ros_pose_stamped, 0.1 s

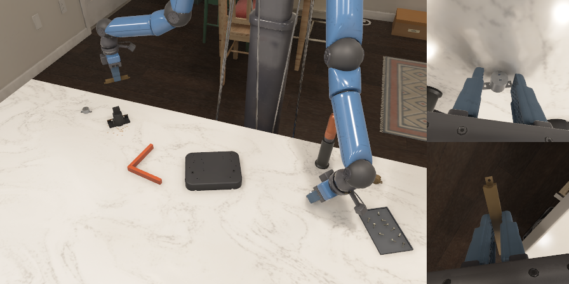R 138 -593 802, -1 0 -100, 66 75 0, 13. L 411 344 784, -28 -38 -88, 81 -59 -1, 38. Base. Camera 1206 360 1674, -67 -31 -68, -42 91 0
right_pose: {position: {x: 0.1376, y: -0.5926, z: 0.8023}, orientation: {x: -0.353, y: -0.936, z: 0.001, w: 0.003}}
right_gripper: {position: 0.0132}
left_pose: {position: {x: 0.4109, y: 0.3444, z: 0.7835}, orientation: {x: 0.864, y: 0.441, z: -0.219, w: 0.107}}
left_gripper: {position: 0.0377}
base: {forward: 0.0000, left: 0.0000, turn_left: 0.000}

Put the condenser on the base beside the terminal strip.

right_pose: {position: {x: 0.1375, y: -0.5925, z: 0.8024}, orientation: {x: -0.352, y: -0.936, z: 0.002, w: 0.003}}
right_gripper: {position: 0.0000}
left_pose: {position: {x: 0.4105, y: 0.3430, z: 0.7803}, orientation: {x: 0.864, y: 0.441, z: -0.217, w: 0.107}}
base: {forward: 0.0000, left: -0.0001, turn_left: 0.000}
